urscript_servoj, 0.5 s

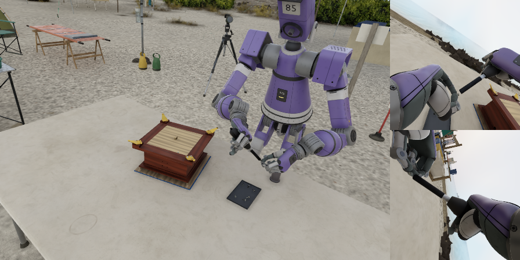R joints 54 12 -41 98 11 -45 -25, 610 42 234, 76 -5 -65, 34 87 34, 0, tips 12 50 118, 20 32 117, 7 41 73, -10 38 71. L joints 18 27 -10 113 45 -39 57, 498 116 170, 28 -85 -44, -94 -34 5, 0, tips 18 -39 106, 19 -52 107, 6 -44 69, -10 -41 61. Torso joints 475. Base. Camera 1339 376 763, -71 -50 -49, -61 79 7
servoj([0.9407, 0.2055, -0.7198, 1.7159, 0.1888, -0.7900, -0.4336]) # right
rq_move(255) # right
set_thumb([0.012, 0.050, 0.118]) # right
set_index([0.020, 0.032, 0.117]) # right
set_middle([0.007, 0.041, 0.073]) # right
set_ring([-0.010, 0.038, 0.071]) # right
servoj([0.3183, 0.4777, -0.1664, 1.9762, 0.7891, -0.6802, 0.9913]) # left
rq_move(255) # left
set_thumb([0.018, -0.039, 0.106]) # left
set_index([0.019, -0.052, 0.107]) # left
set_middle([0.006, -0.044, 0.069]) # left
set_ring([-0.010, -0.041, 0.061]) # left
set_torso([0.475])
set_base([0.000, 0.000, 0.0000])

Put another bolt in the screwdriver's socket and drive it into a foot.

servoj([0.9427, 0.2057, -0.7195, 1.7177, 0.1934, -0.7963, -0.4327]) # right
set_thumb([0.029, 0.070, 0.106]) # right
set_index([0.022, 0.024, 0.112]) # right
set_middle([0.007, 0.041, 0.070]) # right
set_ring([-0.010, 0.039, 0.065]) # right
servoj([0.3330, 0.4678, -0.1691, 1.9789, 0.7758, -0.6987, 1.0030]) # left
set_thumb([0.018, -0.040, 0.106]) # left
set_index([0.019, -0.050, 0.107]) # left
